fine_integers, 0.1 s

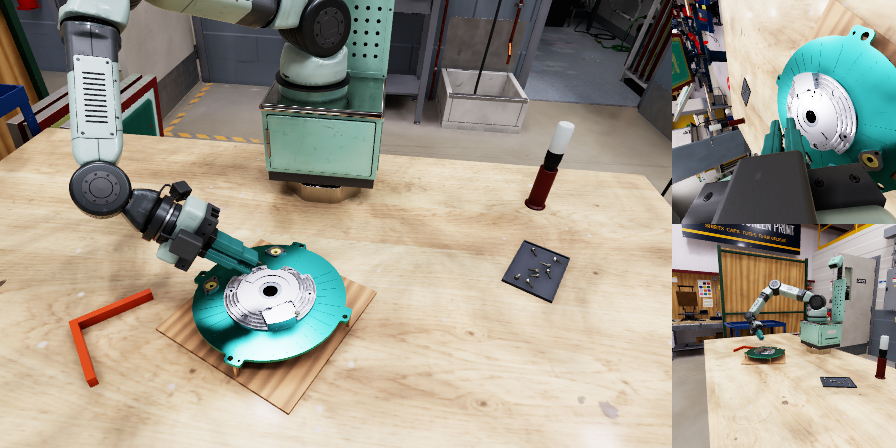R 448 -68 136, -11 81 -58, 32 -52 -79, 8. Camera 916 107 600, -78 -6 -62, -11 99 3
44757,-6790,13582,-21446,-4167,-617,815

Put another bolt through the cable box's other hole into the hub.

44769,-6530,13463,-22443,-1970,873,15
